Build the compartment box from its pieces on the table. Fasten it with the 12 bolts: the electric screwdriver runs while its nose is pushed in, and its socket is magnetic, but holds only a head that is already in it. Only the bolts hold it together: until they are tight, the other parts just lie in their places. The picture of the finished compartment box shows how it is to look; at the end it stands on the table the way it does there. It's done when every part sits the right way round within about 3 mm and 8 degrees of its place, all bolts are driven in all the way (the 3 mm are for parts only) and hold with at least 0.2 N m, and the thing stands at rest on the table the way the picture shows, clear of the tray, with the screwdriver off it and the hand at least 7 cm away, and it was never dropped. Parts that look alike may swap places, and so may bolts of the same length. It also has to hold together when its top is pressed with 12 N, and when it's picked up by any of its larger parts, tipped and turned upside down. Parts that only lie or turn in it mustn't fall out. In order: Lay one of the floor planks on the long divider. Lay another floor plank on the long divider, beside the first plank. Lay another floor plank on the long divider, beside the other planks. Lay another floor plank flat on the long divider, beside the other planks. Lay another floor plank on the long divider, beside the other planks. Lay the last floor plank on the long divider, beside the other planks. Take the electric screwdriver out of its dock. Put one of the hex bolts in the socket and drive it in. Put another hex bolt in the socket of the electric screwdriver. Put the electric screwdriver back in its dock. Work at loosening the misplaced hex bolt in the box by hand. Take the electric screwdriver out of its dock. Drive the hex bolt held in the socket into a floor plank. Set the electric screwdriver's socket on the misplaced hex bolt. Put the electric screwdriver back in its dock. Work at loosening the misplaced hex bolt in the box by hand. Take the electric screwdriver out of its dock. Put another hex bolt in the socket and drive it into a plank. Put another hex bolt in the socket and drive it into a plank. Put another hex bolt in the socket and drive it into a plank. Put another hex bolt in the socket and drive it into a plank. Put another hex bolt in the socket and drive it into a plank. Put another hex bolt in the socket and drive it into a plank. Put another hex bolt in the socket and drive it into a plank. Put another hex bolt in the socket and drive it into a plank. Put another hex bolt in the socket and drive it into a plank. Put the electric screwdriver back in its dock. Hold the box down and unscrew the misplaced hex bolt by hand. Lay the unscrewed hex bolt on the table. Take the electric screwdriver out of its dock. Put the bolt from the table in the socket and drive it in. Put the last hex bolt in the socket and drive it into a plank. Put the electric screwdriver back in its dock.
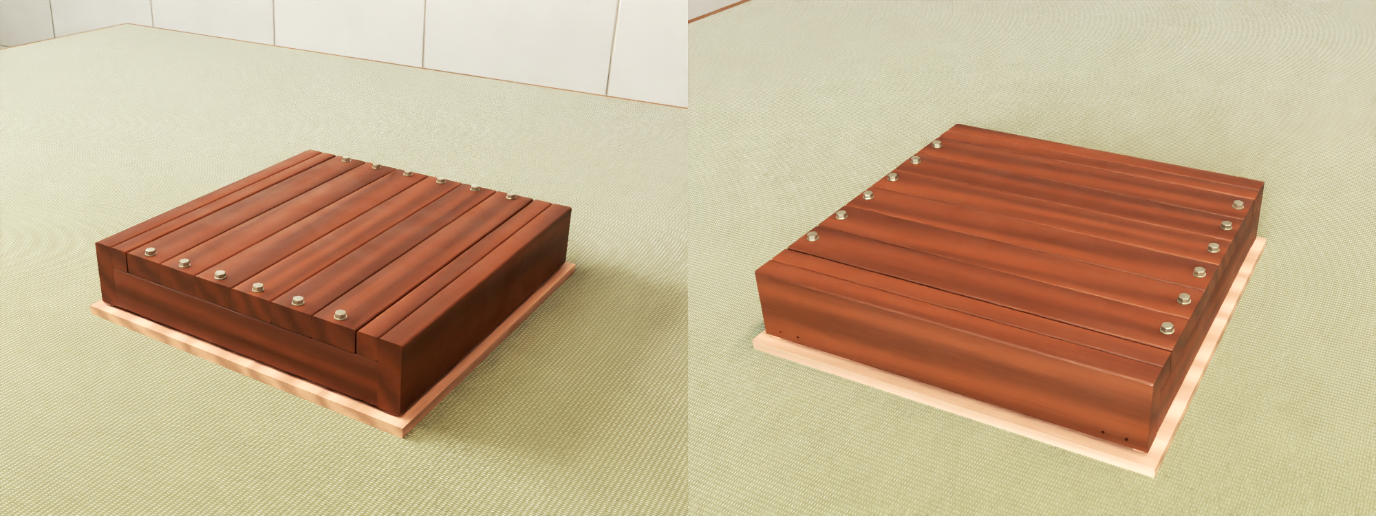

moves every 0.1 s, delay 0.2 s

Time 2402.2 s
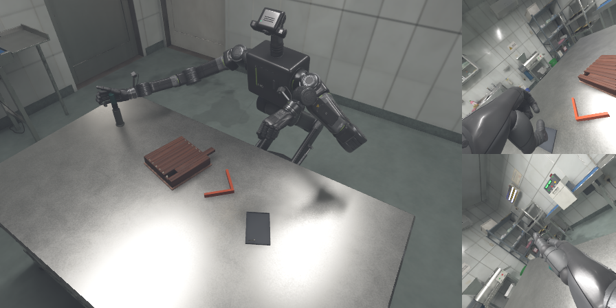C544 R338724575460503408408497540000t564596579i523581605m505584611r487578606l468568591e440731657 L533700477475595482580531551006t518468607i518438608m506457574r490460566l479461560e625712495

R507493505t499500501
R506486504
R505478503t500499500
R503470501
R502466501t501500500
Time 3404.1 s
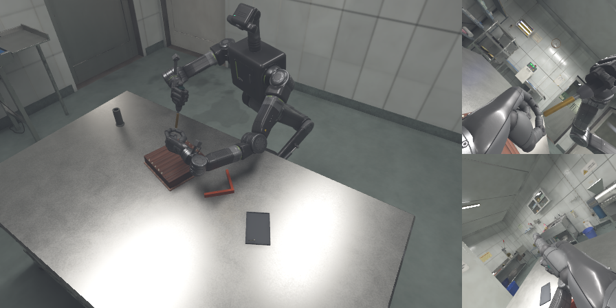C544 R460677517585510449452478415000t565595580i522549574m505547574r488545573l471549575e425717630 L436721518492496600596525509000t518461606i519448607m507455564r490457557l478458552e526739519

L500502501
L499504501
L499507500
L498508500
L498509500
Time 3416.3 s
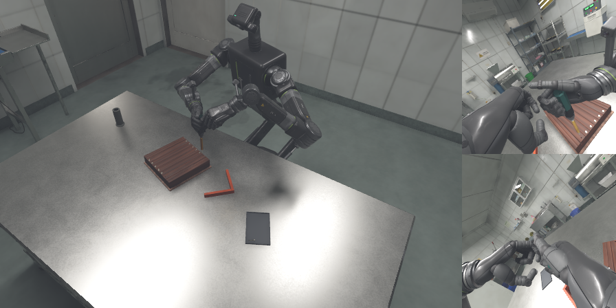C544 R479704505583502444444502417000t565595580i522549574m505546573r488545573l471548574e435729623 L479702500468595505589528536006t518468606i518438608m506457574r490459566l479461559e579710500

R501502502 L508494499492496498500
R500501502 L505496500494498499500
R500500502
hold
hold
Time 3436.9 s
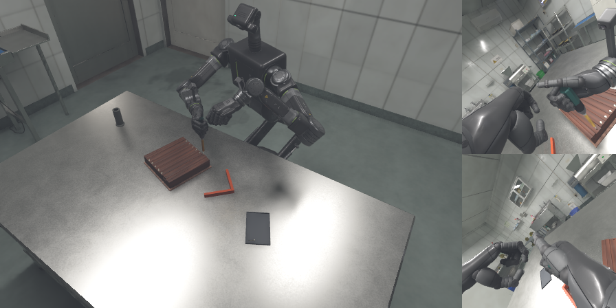C544 R480706505583502444444503417000t566595580i522548573m505546573r488544573l471547574e438733623 L484699498472595487588531537006t518468606i518438608m506457574r490459566l479461559e581707500

hold
hold
hold
hold
hold
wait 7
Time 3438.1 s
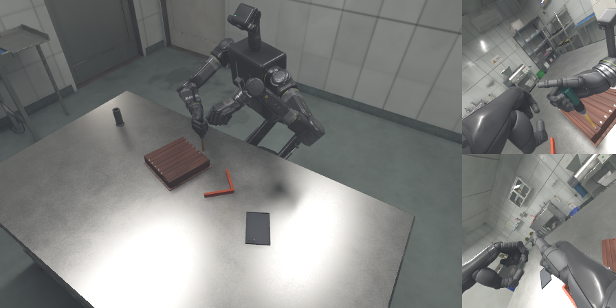C544 R480706505583502444444503417000t566595580i522548573m505546573r488544573l471547574e438733623 L484699498472595487588531537006t518468606i518438608m506457574r490459566l479461559e581707500

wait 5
R502499502500500502500
R504500503500500503500
R505500504499500503500
R504500504499500503500
R503501502
R502502501
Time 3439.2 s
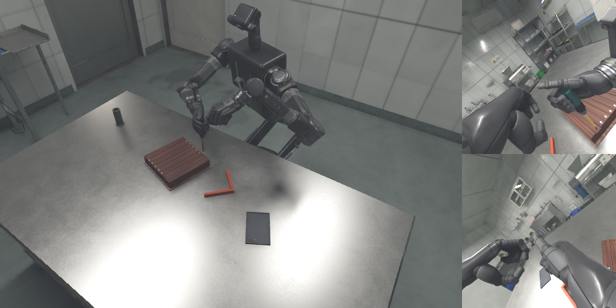C544 R481706505583503444444500417000t566595580i522548573m505546573r488544573l471547574e438734623 L484699498472595487588531537006t518468606i518438608m506457574r490459566l479461559e581707500

R501502501500500501500
R500501502
hold
hold
hold
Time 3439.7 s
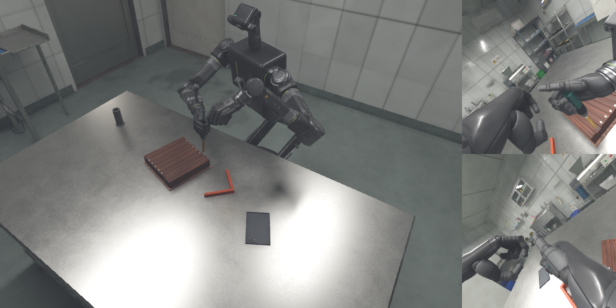C544 R482708505583505444444499417000t566595580i522548573m505546573r488544573l471547574e438735624 L484699498472595487588531537006t518468606i518438608m506457574r490459566l479461559e581707500

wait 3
R500497501
hold
hold
R500499501
hold
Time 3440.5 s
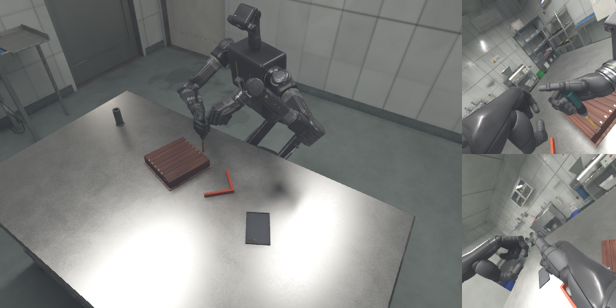C544 R481708505583505444444499417000t566595580i522548573m505546573r488544573l471547574e438735623 L484699498472595487588531537006t518468606i518438608m506457574r490459566l479461559e581707500

hold
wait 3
R501499502
R501501502
R501502502
R501501502
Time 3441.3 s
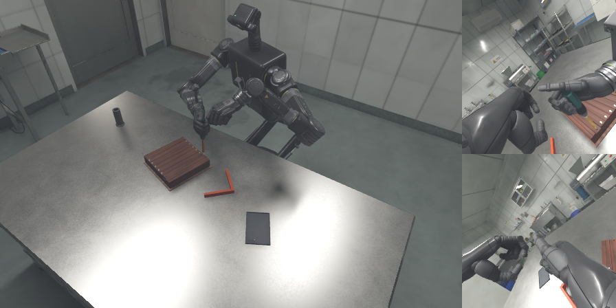C544 R481708505583505444444499417000t566595580i522548573m505546573r488544573l471547574e438735623 L484699498472595487588531537006t518468606i518438608m506457574r490459566l479461559e581707500

hold
hold
hold
hold
hold
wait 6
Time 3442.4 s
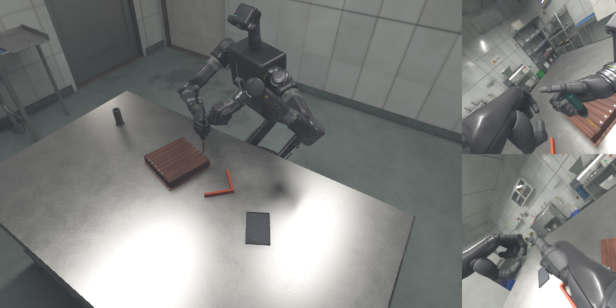C544 R482709506583505444444499417000t566595580i522548573m505546573r488544573l471547574e439735624 L484699498472595487588531537006t518468606i518438608m506457574r490459566l479461559e581707500

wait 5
R500499502
R500501502
R500502501
hold
R500500501
hold
R499500501
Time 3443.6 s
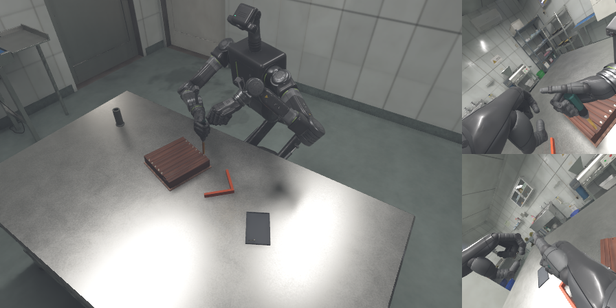C544 R482710505583505444444499417000t566595580i522548573m505546573r488544573l471547574e439736624 L484699498472595487588531537006t518468606i518438608m506457574r490459566l479461559e581707500

R499500501
R499500501
hold
R500499501
R500499501
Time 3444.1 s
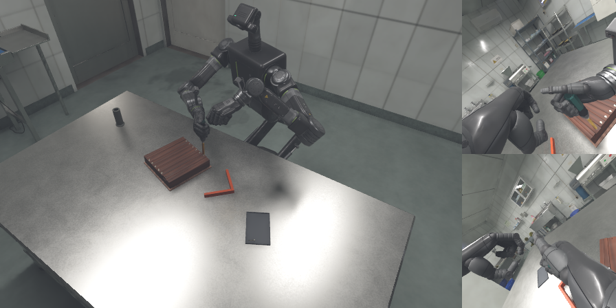C544 R481711505583505444444499417000t566595580i522548573m505546573r488544573l471547574e439736624 L484699498472595487588531537006t518468606i518438608m506457574r490459566l479461559e581707500

R500500501
hold
hold
R501498502
hold
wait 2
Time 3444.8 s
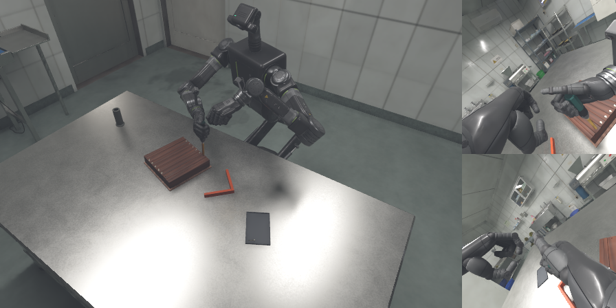C544 R481711505583505444444499417000t566595580i522548573m505546573r488544573l471547574e439736624 L484699498472595487588531537006t518468606i518438608m506457574r490459566l479461559e581707500

hold
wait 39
R500498502
hold
R499498502
hold
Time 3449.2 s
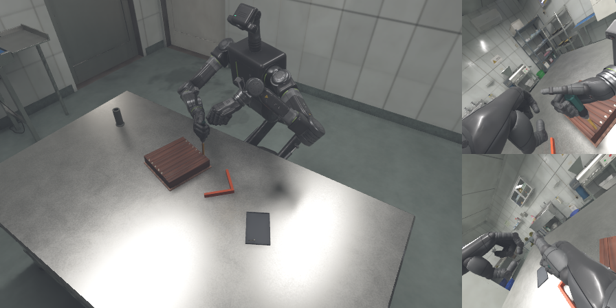C544 R481711505583505444444499417000t566595580i522548573m505546573r488544573l471547574e439736624 L484699498472595487588531537006t518468606i518438608m506457574r490459566l479461559e581707500

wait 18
R500498501
hold
R500498501
R500498501
hold
hold
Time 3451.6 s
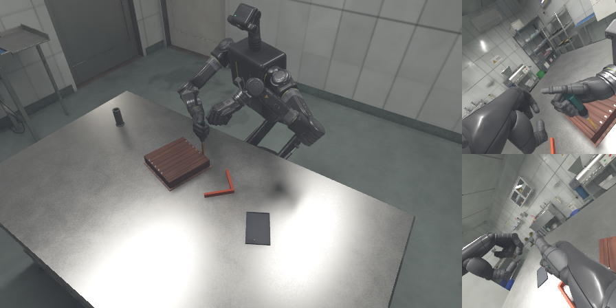C544 R481711505583505444444499417000t566595580i522548573m505546573r488544573l471547574e438736624 L484699498472595487588531537006t518468606i518438608m506457574r490459566l479461559e581707500

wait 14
R500498501
hold
R500499501
hold
hold
hold
hold
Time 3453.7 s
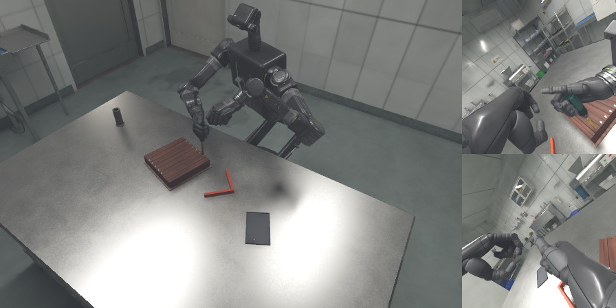C544 R481711505583505444444499417000t566595580i522548573m505546573r488544573l471547574e438735624 L484699498472595487588531537006t518468606i518438608m506457574r490459566l479461559e581707500

hold
hold
hold
hold
hold
hold
hold
hold
hold
hold
hold
hold
hold
hold
hold
R501497502
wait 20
R501499502
hold
hold
R500498501
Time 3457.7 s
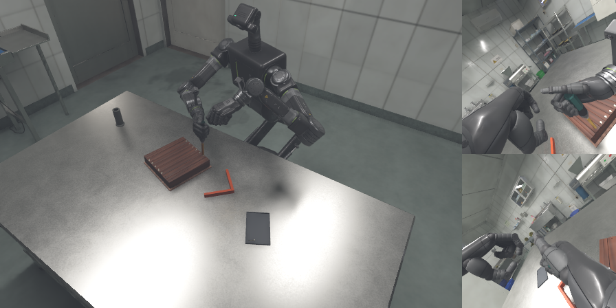C544 R481711505583505444444499417000t566595580i522548573m505546573r488544573l471547574e439736624 L484699498472595487588531537006t518468606i518438608m506457574r490459566l479461559e581707500

hold
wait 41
R500499502
R500500502
R500501502
hold
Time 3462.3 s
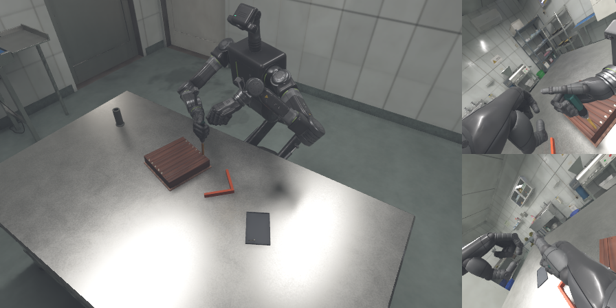C544 R481711505583505444444499417000t566595580i522548573m505546573r488544573l471547574e439736624 L484699498472595487588531537006t518468606i518438608m506457574r490459566l479461559e581707500

hold
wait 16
R501502502
R501504501
R501506501
hold
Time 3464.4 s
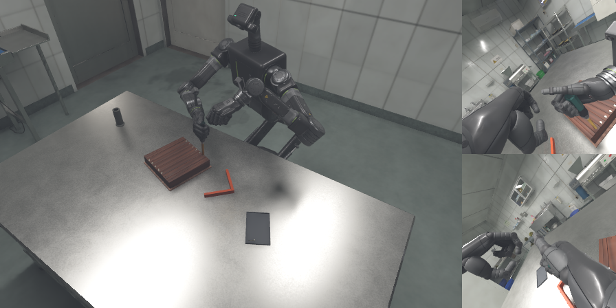C544 R481712505583505444444499417000t566595580i522548573m505546573r488544573l471547574e439736624 L484699498472595487588531537006t518468606i518438608m506457574r490459566l479461559e581707500

R500505501
R500505500
hold
R500504501
hold
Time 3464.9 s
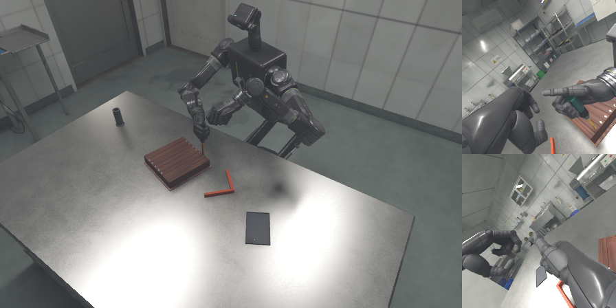C544 R481713505583506444444498417000t566595580i522548573m505546573r488544573l471547574e439736624 L484699498472595487588531537006t518468606i518438608m506457574r490459566l479461559e581707500

hold
Re510512500
R499504501
R500506501
hold
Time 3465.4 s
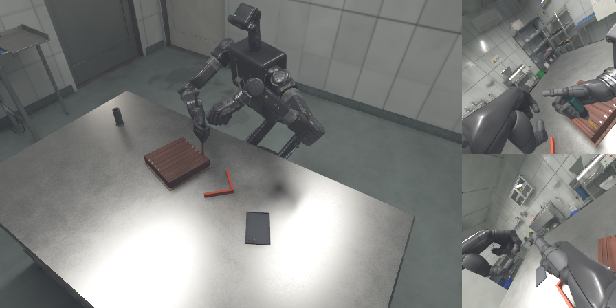C544 R481713505583506444444498417000t566595580i522548573m505546573r488544573l471547574e440737624 L484699498472595487588531537006t518468606i518438608m506457574r490459566l479461559e581707500

hold
R500506501
hold
hold
R499506501
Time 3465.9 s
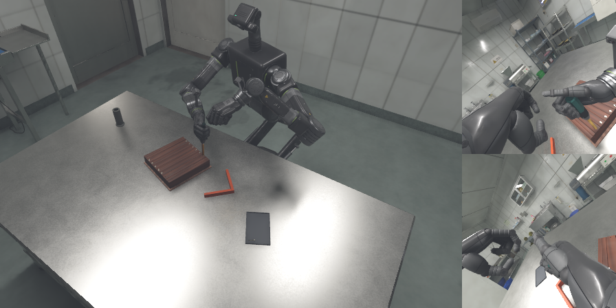C544 R481714505583506444444498417000t566595580i522548573m505546573r488544573l471547574e441738624 L484699498472595487588531537006t518468606i518438608m506457574r490459566l479461559e581707500

R499506501
hold
R499507501
hold
hold
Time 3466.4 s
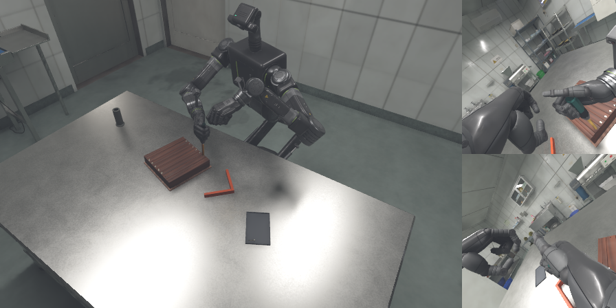C544 R481714505583506444444498417000t566595580i522548573m505546573r488544573l471547574e441738624 L484699498472595487588531537006t518468606i518438608m506457574r490459566l479461559e581707500

hold
hold
hold
hold
R500507501
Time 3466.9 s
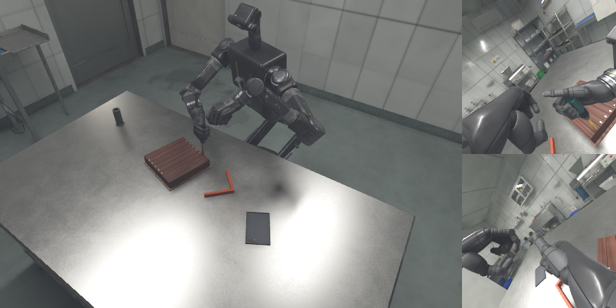C544 R481714505583506444444498417000t566595580i522548573m505546573r488544573l471547574e441738624 L484699498472595487588531537006t518468606i518438608m506457574r490459566l479461559e581707500

hold
hold
hold
R499506501
hold
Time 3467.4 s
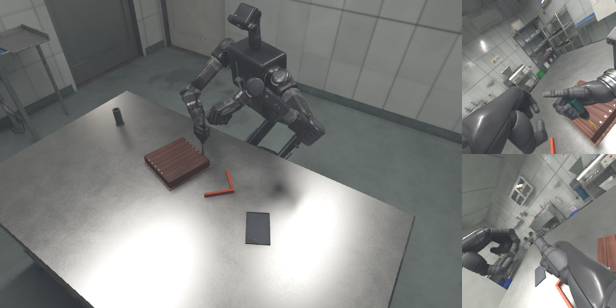C544 R481714505583507444444498417000t566595580i522548573m505546573r488544573l471547574e441738624 L484699498472595487588531537006t518468606i518438608m506457574r490459566l479461559e581707500

R499506501
R499507501
hold
hold
hold
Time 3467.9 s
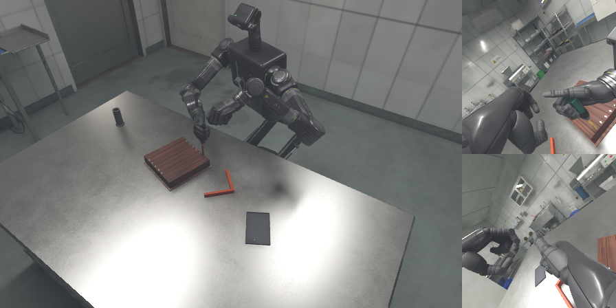C544 R481714505583506444444498417000t566595580i522548573m505546573r488544573l471547574e441738624 L484699498472595487588531537006t518468606i518438608m506457574r490459566l479461559e581707500

hold
hold
R499507501
hold
hold
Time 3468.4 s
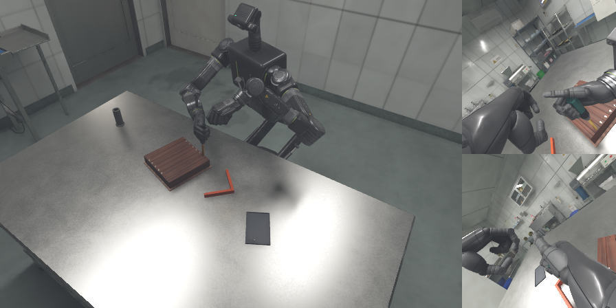C544 R481715505583507444444498417000t566595580i522548573m505546573r488544573l471547574e441739624 L484699498472595487588531537006t518468606i518438608m506457574r490459566l479461559e581707500

hold
hold
hold
hold
R500507501
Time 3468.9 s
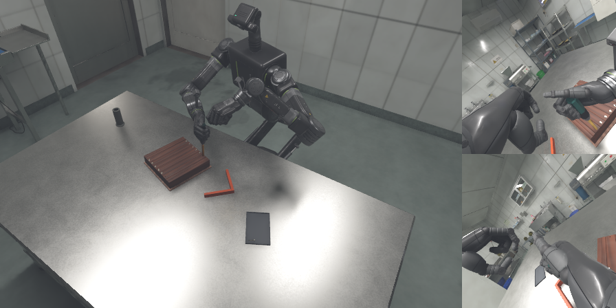C544 R481715505583507444444498417000t566595580i522548573m505546573r488544573l471547574e441739624 L484699498472595487588531537006t518468606i518438608m506457574r490459566l479461559e581707500

hold
Rr500500497l500500499
R498507501m500500496r500500497
Rl500499498
hold
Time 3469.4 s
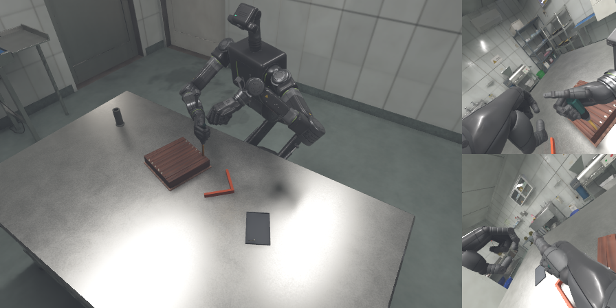C544 R481715505583507445445498417000t567595580i522548573m505546573r488544573l471547574e441738624 L484699499472595487588531537006t518468606i518438608m506457574r490459566l479461559e581706500

hold
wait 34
R499503501
R499496501
R499485502
R500475502
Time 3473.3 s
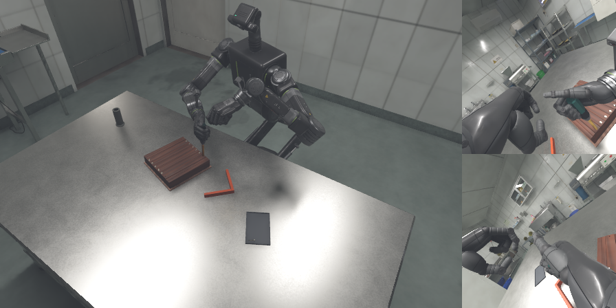C544 R481715505583507444444498417000t566595580i522548573m505546573r488544572l471546573e441739624 L484699498472595487588531537006t518468606i518438608m506457574r490459566l479461559e581707500

R501465503
R502467502
R501473501e495485493
R500481500
R499488501e494488498
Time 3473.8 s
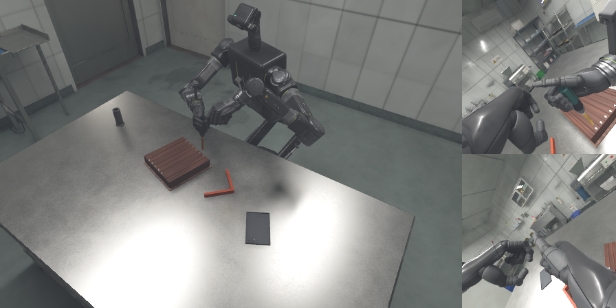C544 R481702505583505444444499417000t566595579i522548573m505545573r488544572l471546573e441735621 L484699498472595487588531537006t518468606i518438608m506457574r490459566l479461559e581706500

hold
R500497502
hold
hold
hold
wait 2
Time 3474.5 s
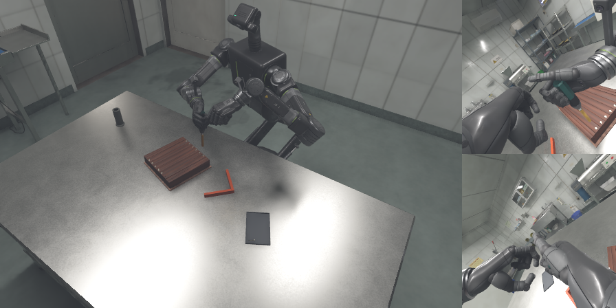C544 R481698505583505444444499417000t566595580i522548573m505545573r488544572l471546573e439731620 L484699498472595487588531537006t518468606i518438608m506457574r490459566l479461559e581706500

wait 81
B498502497
B494508488
B487515475
B481523462
B475531451
B471538442
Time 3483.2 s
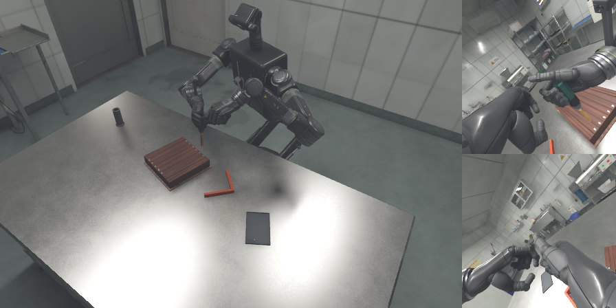C544 R480698506581504441441499419000t566595580i522548573m505545573r488544572l471546573e442731623 L482700499472595488589531534006t518468606i518438608m506457574r490459566l479461559e581706498

B467543435
B465546428
B464548425
L499499502 B463550422
B463550423
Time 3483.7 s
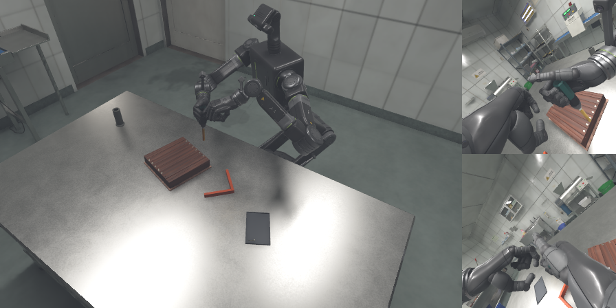C544 R479698513566505425425499434000t566595580i522548573m505545573r488544572l471546573e467731636 L480699506469595495594531514006t518468606i518438608m506457574r490459566l479461559e575706483

B464548425
B465546429
B469541437
B473535445
B477528455
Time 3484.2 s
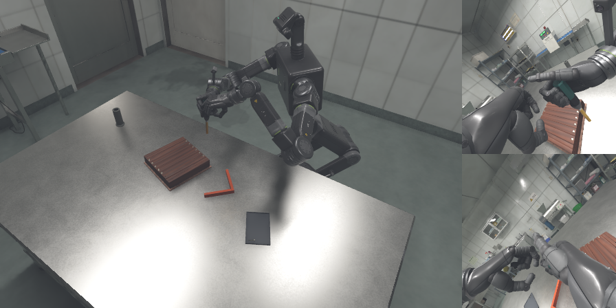C544 R479698523543505410410499457000t566595580i522548573m505545573r488544572l471546573e502731644 L478699516469595504594531487006t518468606i518438608m506457574r490459566l479461559e562706468

B482521465
B489514478
B495506490
hold
hold
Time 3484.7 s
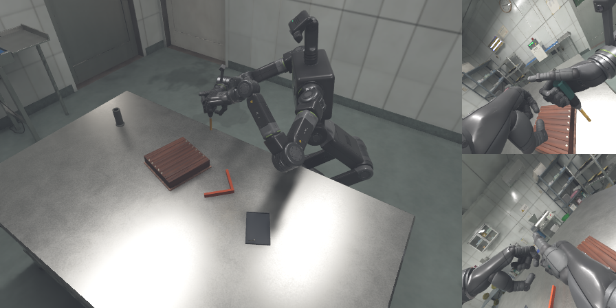C544 R480698528528505404404499472000t566595580i522548573m505545573r488544572l471546573e521731645 L478699522470595508591531472006t518468606i518438608m506457574r490459566l479461559e553707461

hold
hold
hold
hold
hold
